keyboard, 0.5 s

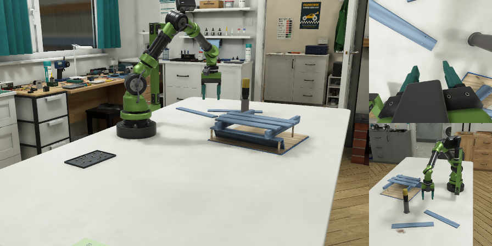R 131 320 1822, 0 100 -2, 99 -1 -16, 62. Camera 430, 0 24 97, 100 0 0

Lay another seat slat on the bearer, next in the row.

> a46 f48 w90 q32
